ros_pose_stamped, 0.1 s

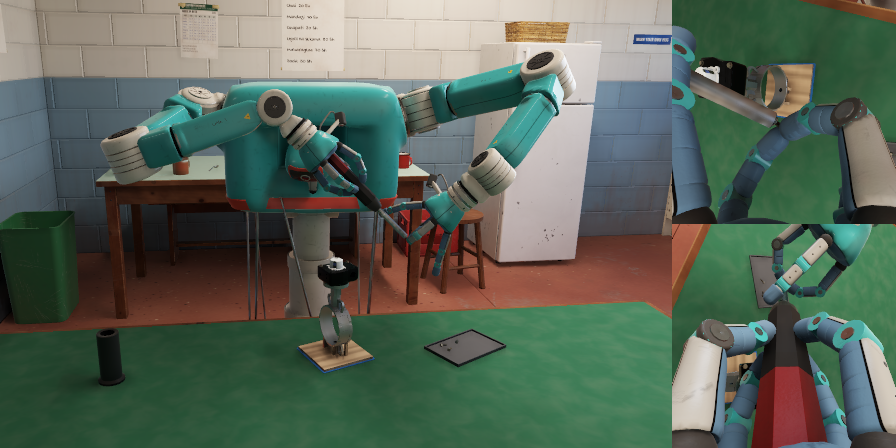R 364 70 345, 8 72 -69, 97 -21 -11, 21, tips 0 -17 123, 18 0 123, 0 18 123, -16 0 123. L 379 181 230, -21 -68 -70, -93 36 -7, 0, tips 0 6 111, 76 0 122, 0 -5 111, -83 0 119. Base. Camera 1522 -62 587, -96 8 -27, 8 100 1
right_pose: {position: {x: 0.3639, y: 0.0698, z: 0.3447}, orientation: {x: -0.728, y: -0.559, z: -0.273, w: 0.287}}
right_gripper: {position: 0.0210}
right_thumb: {thumb_x: 0.0000, thumb_y: -0.0169, thumb_z: 0.1227}
right_index: {index_x: 0.0181, index_y: 0.0000, index_z: 0.1225}
right_middle: {middle_x: 0.0000, middle_y: 0.0175, middle_z: 0.1226}
right_ring: {ring_x: -0.0165, ring_y: 0.0000, ring_z: 0.1227}
left_pose: {position: {x: 0.3788, y: 0.1809, z: 0.2303}, orientation: {x: 0.512, y: -0.767, z: 0.243, w: 0.300}}
left_gripper: {position: 0.0000}
left_thumb: {thumb_x: 0.0000, thumb_y: 0.0056, thumb_z: 0.1112}
left_index: {index_x: 0.0758, index_y: 0.0000, index_z: 0.1219}
left_middle: {middle_x: 0.0000, middle_y: -0.0053, middle_z: 0.1109}
left_ring: {ring_x: -0.0829, ring_y: 0.0000, ring_z: 0.1189}
base: {forward: 0.0000, left: 0.0000, turn_left: 0.000}

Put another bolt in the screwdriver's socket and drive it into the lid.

right_pose: {position: {x: 0.3638, y: 0.0701, z: 0.3450}, orientation: {x: -0.728, y: -0.559, z: -0.274, w: 0.288}}
right_gripper: {position: 0.0062}
right_thumb: {thumb_x: 0.0000, thumb_y: 0.0042, thumb_z: 0.1106}
right_index: {index_x: -0.0119, index_y: -0.0040, index_z: 0.1025}
right_middle: {middle_x: -0.0020, middle_y: -0.0125, middle_z: 0.1026}
right_ring: {ring_x: 0.0136, ring_y: -0.0040, ring_z: 0.1027}
left_pose: {position: {x: 0.3786, y: 0.1806, z: 0.2305}, orientation: {x: 0.512, y: -0.767, z: 0.243, w: 0.300}}
left_thumb: {thumb_x: 0.0000, thumb_y: 0.0076, thumb_z: 0.1112}
left_index: {index_x: 0.0761, index_y: 0.0000, index_z: 0.1216}
left_middle: {middle_x: 0.0000, middle_y: -0.0073, middle_z: 0.1110}
left_ring: {ring_x: -0.0838, ring_y: 0.0000, ring_z: 0.1189}
base: {forward: 0.0001, left: 0.0000, turn_left: 0.000}
